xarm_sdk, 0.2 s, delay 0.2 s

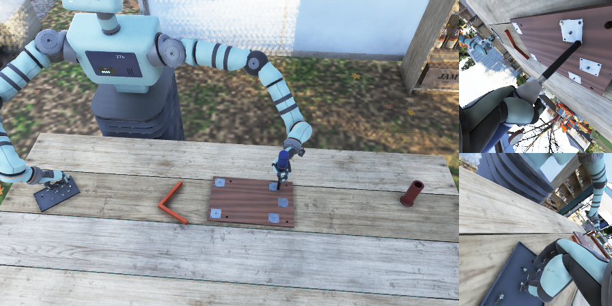R 488 -176 781, 1 0 -100, -50 87 0, 4, tips 14 27 90, 15 51 92, 5 36 62. L 488 659 905, 95 26 -15, -24 96 14, 0, tips 31 -55 86, 16 -29 61, 5 -28 60. Base. Camera 1201 517 1905, -63 -5 -77, -7 100 0
right.set_servo_cartesian([487.5, -175.6, 780.7, -179.9, 0.3, -150.3])
right.set_gripper_position(43)
right.move_thumb(14.2, 27.2, 90.3)
right.move_index(14.9, 51.5, 91.7)
right.move_middle(5.4, 36.4, 62.1)
left.set_servo_cartesian([487.9, 658.8, 905.1, 136.6, 78.3, 151.3])
left.set_gripper_position(0)
left.move_thumb(30.8, -54.6, 85.8)
left.move_index(16.2, -29.0, 60.9)
left.move_middle(4.5, -28.2, 60.0)
base.move(0.0, 0.0, 0.0)

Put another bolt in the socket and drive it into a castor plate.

right.set_servo_cartesian([487.7, -175.4, 780.5, -179.9, 0.2, -150.3])
right.set_gripper_position(41)
right.move_thumb(14.3, 27.3, 90.8)
right.move_index(14.8, 51.4, 91.7)
right.move_middle(5.3, 36.4, 62.2)
left.set_servo_cartesian([488.1, 659.5, 899.5, 137.0, 78.3, 151.7])
left.move_thumb(28.0, -63.5, 80.3)
left.move_index(18.1, -36.4, 41.6)
left.move_middle(4.7, -37.2, 46.1)
